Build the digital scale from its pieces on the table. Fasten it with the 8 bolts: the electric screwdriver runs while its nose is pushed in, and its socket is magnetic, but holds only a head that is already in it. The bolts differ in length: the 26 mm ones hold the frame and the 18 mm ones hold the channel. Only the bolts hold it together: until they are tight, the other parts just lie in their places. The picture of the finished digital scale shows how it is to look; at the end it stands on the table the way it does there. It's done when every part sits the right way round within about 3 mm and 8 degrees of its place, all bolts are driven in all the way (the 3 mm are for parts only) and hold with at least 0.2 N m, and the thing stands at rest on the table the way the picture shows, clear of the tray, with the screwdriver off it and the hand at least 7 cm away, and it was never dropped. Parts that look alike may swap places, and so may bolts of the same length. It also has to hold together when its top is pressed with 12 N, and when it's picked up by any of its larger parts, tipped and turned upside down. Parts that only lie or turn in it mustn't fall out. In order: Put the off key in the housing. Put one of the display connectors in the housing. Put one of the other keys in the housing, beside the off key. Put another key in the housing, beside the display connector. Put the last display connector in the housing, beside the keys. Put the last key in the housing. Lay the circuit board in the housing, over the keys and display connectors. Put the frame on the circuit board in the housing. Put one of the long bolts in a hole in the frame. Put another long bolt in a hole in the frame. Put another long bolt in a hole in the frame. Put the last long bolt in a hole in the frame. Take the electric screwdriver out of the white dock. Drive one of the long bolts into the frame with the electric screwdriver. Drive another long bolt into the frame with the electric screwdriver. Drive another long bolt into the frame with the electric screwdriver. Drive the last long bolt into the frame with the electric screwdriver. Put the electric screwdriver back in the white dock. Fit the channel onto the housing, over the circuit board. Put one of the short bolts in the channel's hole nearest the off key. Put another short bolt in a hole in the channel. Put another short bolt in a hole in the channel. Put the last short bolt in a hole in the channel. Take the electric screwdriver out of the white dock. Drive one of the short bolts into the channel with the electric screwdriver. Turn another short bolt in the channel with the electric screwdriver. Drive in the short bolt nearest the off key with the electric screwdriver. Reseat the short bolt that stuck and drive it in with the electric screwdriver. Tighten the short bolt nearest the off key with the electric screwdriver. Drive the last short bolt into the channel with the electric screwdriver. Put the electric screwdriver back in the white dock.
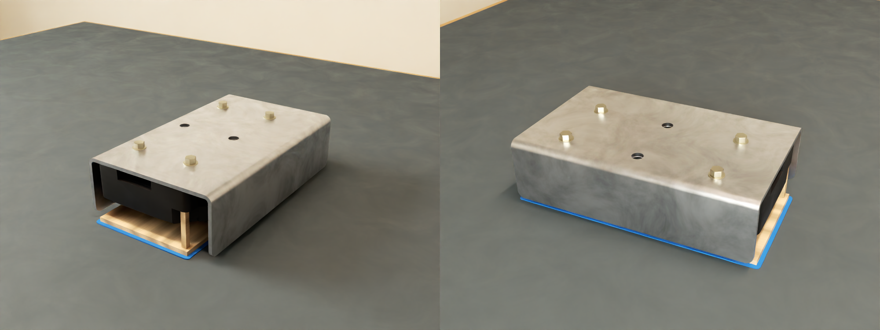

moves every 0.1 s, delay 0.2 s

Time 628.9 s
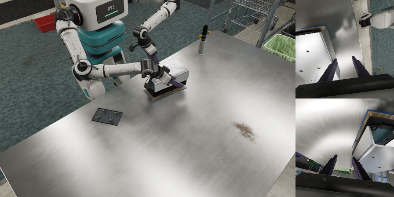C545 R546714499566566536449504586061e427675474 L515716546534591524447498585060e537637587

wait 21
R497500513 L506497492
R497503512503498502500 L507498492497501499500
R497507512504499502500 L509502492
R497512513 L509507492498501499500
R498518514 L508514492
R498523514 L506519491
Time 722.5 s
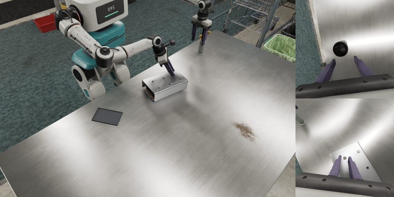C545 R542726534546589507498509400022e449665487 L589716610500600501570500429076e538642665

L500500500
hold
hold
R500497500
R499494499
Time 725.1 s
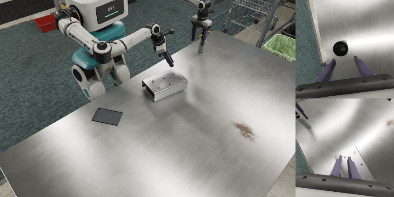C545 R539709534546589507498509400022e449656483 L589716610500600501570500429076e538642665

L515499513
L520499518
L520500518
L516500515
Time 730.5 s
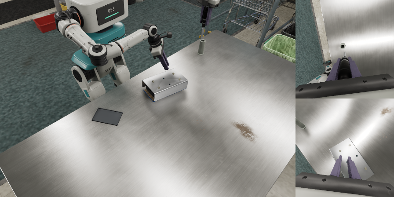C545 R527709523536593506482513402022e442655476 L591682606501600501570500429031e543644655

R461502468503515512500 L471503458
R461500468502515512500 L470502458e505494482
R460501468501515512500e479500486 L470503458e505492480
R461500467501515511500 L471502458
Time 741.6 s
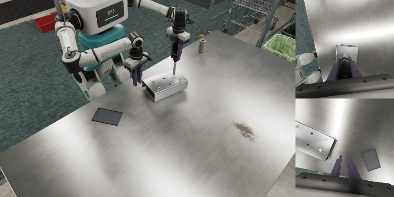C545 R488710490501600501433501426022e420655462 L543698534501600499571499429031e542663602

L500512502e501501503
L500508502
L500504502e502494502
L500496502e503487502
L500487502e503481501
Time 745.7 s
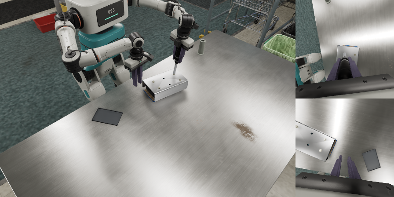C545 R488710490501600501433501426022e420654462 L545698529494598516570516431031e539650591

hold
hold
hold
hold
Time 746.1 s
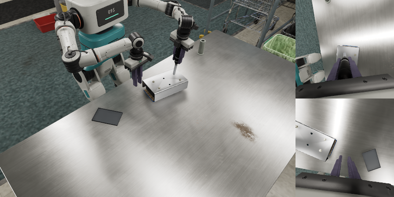C545 R488711490501600501433501426022e420654462 L545699530494598517570516431031e539650591

hold
hold
hold
hold
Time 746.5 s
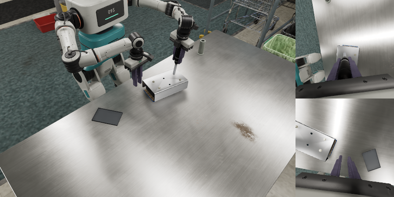C545 R488711490501600501433501426022e420654462 L545699530494598517570516431031e539650591

Le499512499
hold
hold
hold
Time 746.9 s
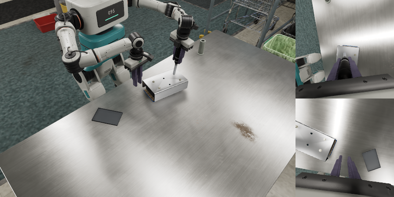C545 R488711490500600501433501426022e420655462 L544700530495598517570516431031e539653590

hold
L500502500
L500500501499500500500
L498500504496500499500
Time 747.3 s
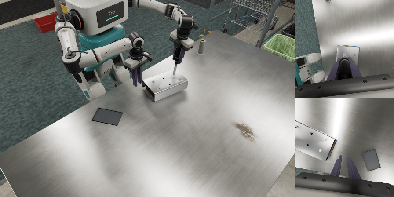C545 R488710490500600501433501426022e420655462 L545699530494598517570516431031e539652590

R500500500 L497501508493500498500
L497501509492500498500
L497501509493500498500
L497502507494499498500
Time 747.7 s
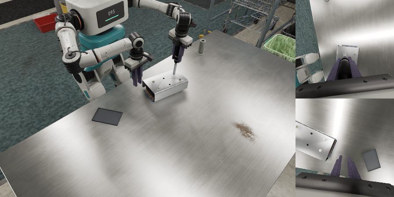C545 R488710490501600501433501426022e420655462 L544699532498600508571507430031e542655598

L498503505496499499500
L499504503498500500500
L500505501
L500506500
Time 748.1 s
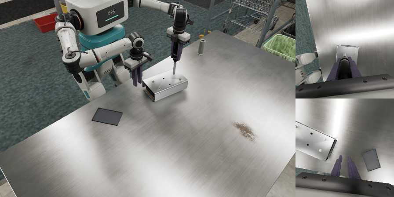C545 R488710490501600501433501426022e420655462 L543699535500600501571501430031e544657604

L500506500
hold
L500505500
L500506500
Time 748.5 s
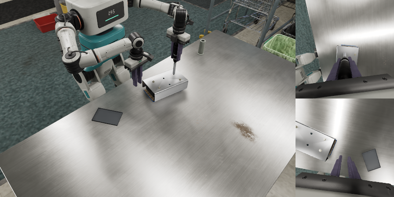C545 R488710490501600501433501426022e420655462 L543699535500600501571501430031e544657604

hold
hold
hold
L500506500
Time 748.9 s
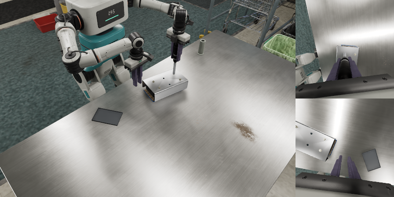C545 R488710490501600501433501426022e420655462 L543700534500600502571501430031e544658604

hold
hold
L500506500
hold
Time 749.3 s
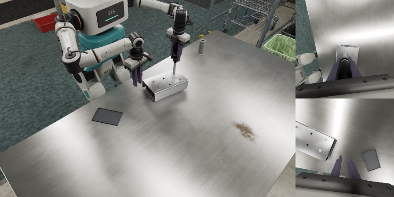C545 R488710490501600501433501426022e420655462 L543700534500600502571501430031e544658604

hold
L500506500
hold
L500506500
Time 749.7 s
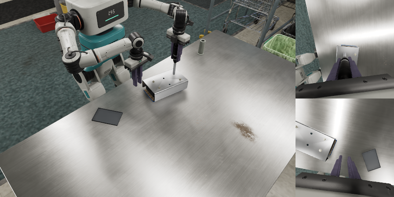C545 R488710490501600501433501426022e420655462 L543700534500600502571501430031e544658604

hold
L500506501
L500507501
hold
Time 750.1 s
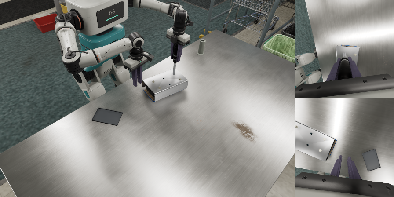C545 R488710490501600501433501426022e420655462 L543701534500600501571501430031e544658604

hold
L500506500
hold
hold
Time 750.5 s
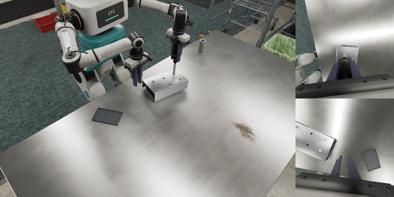C545 R488710490501600501433501426022e420655462 L543701535500600501571501430031e544658605

hold
hold
hold
hold
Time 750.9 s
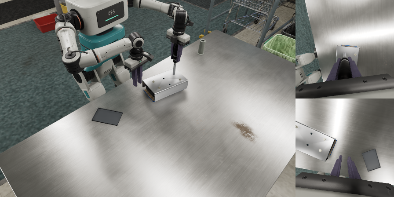C545 R488710490501600501433501426022e420655462 L543701535500600501571501430030e544658605

hold
hold
hold
hold
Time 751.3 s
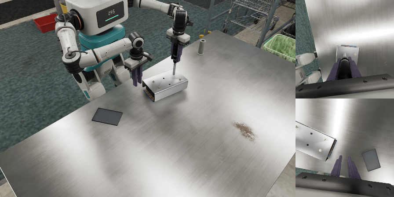C545 R488710490501600501433501426022e420655462 L543701535500600501571501430030e544658605

hold
hold
hold
Le493526493
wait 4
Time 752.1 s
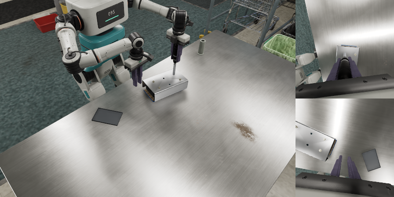C545 R488710490501600501433501426022e420655462 L543701535500600501571501430030e542664602

hold
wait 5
R498501496500503500500 L499504500
R494501492500506500500 L499502500e501497503
R487500484500512500500 L499497500e503490503
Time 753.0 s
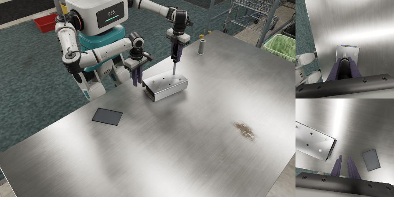C545 R488711489501600501431501427022e419655462 L543701535500600501571501430030e542664602

R480500475500518500500 L499492499e504485503
R473500468500524500500 L496487496e502482499
R469500463500528500500 L492481491e500478493
R469501464500527500500 L487481484500500499500e498475486
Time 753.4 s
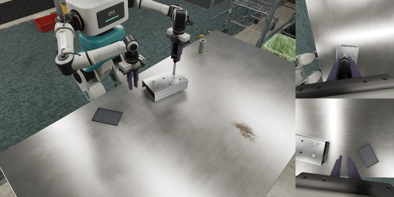C545 R480711479501600500415501448022e408655459 L542698534500600502571502430030e544658603

R473502468500523501500e469500497 L484485477e494473480
R480499476500517500500 L478488468500500499500e489470473
R486499485500512500500e484496500 L472491464500500499500e484467469
R491502493500507501500 L470496462501500498500e478469466
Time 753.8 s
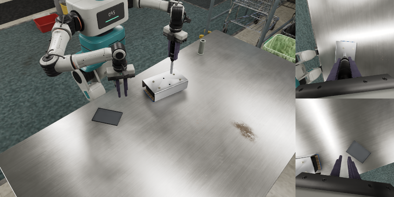C545 R468710465501600500402501481022e394653457 L535691524501600502571501430030e541646594

L473495460e473477463
L476494464500500499500
L478497471
L483498479499500499500
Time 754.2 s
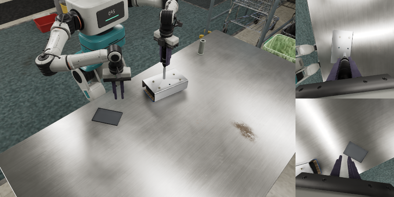C545 R466711463501600500401501487022e392654457 L523689507503600505571501430030e529636577

L489498487
R500500500 L494499493500500499500
hold
L500499500
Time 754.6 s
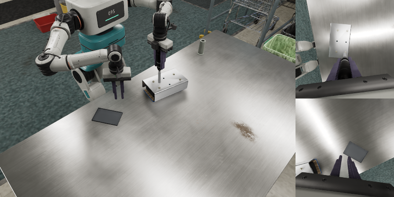C545 R466711463500600500401500487022e392654457 L517689500504600504571500430030e523635571

hold
hold
hold
hold
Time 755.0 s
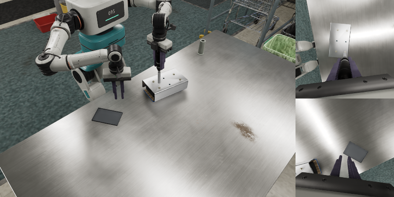C545 R466711463500600500401501487022e392654457 L517689500504600505571500430030e523635571

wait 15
L500500500
L500506497502500500500
L500513493505500501500
L500516493505500501500
L501515495503500500500
L501511498
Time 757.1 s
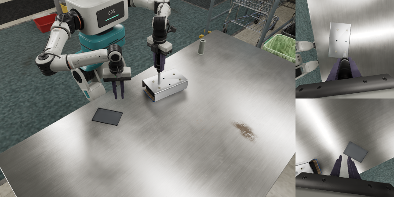C545 R466711463500600500401500487022e392654457 L517693498503600510571505430030e518638566

L500508500
L501506501
L500505500
L500506500
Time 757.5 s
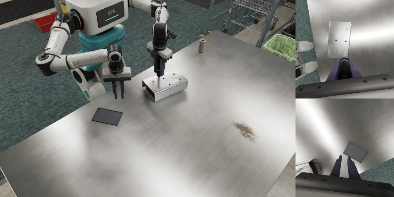C545 R466711463501600500401501487022e392654457 L518697498503599511571505430030e517640565

L500506500
hold
L500505499
L499505499500500501500
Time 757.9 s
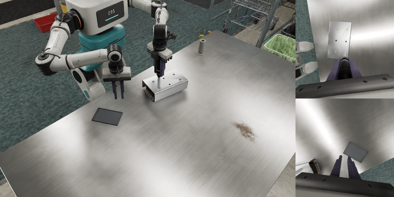C545 R466711463501600500401501487022e392654457 L518698498503599512571506430030e517640565

hold
hold
hold
L499502500
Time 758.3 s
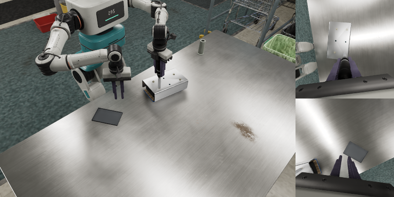C545 R466711463501600500401501487022e392655457 L518699498504599512571506430030e517640565

hold
Le498527497
hold
hold
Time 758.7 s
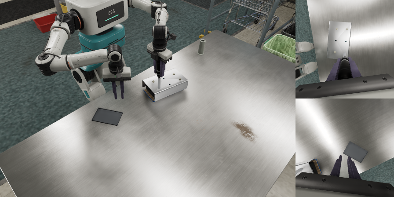C545 R466711463501600500401501487022e392655457 L518699498504599512571506430030e516645564

hold
hold
L499502500
L499500500499500501500
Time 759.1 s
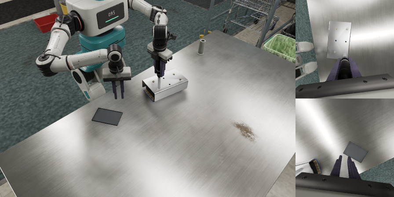C545 R466711463501600500401501487022e393656457 L518699498504599512571506430030e516647564

L500500503497500502500
L502500506494500503500
L502501508493500503500
L502501507494500503500
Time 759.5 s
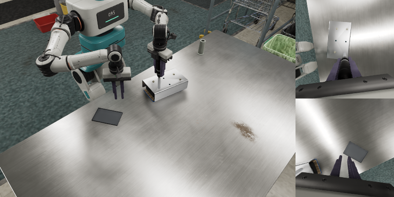C545 R466711463501600500401501487022e393656457 L518698499503600509571504430030e521648568

L501503504497500502500
L500504502
L499505501
L499506500
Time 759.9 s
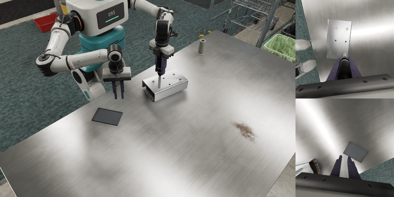C545 R466711463501600500401501487022e393656457 L519699501500600501571501430030e526651573

hold
L499505500
L500506501
hold
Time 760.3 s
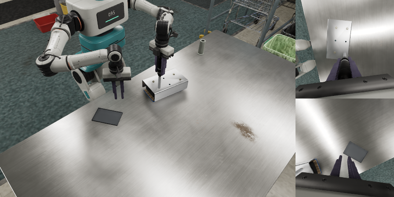C545 R466711463501600500401501487022e393656457 L519699501500600501571501430030e526652573

hold
hold
L499506501
L499506501
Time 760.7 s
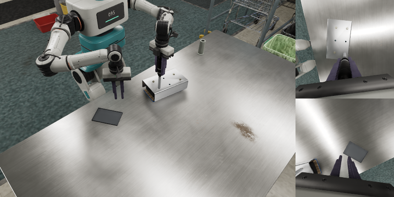C545 R466711463501600500401501487022e393656457 L519699501500600501571501430030e526652573

hold
L500507501
hold
L500508500
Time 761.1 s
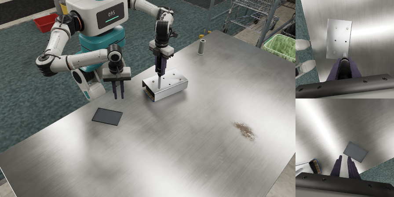C545 R466711463501600500401501487022e393656457 L519699501500600500571500430030e527652573

hold
hold
L499509501
hold
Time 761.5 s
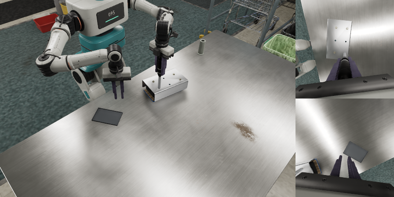C545 R466711463501600500401501487022e393656457 L519699501500600501571501430030e526652573

L500510500
L500510500
hold
L500511501
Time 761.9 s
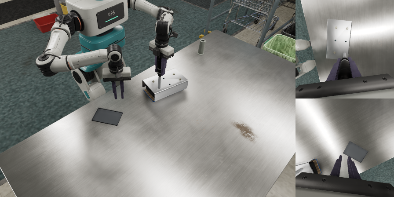C545 R466711463501600500401501487022e393656457 L519699501500600501571500430030e526652573

hold
hold
hold
hold
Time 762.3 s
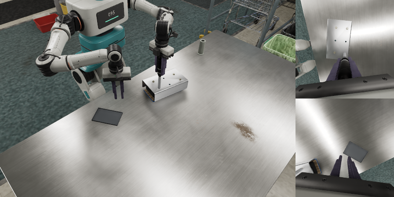C545 R466711463501600500401501487022e393656457 L519699501500600500571500430030e526652573

hold
hold
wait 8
Le480548488
hold
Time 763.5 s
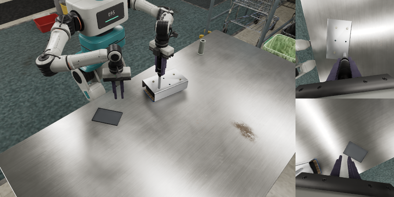C545 R466711463501600500401501487022e393656457 L519699501500600500571500430030e526652573

L500511501
hold
hold
hold
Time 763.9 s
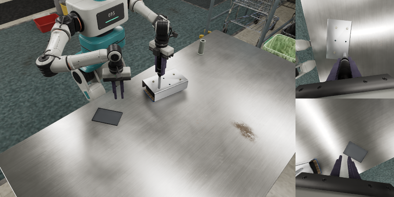C545 R466710463501600500401501487022e393656457 L519699501500600500571500430030e521662570

hold
hold
hold
hold
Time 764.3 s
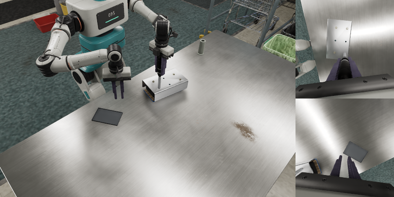C545 R466711463501600500401501487022e393656457 L519699501500600501571500430030e521662570

hold
hold
hold
hold
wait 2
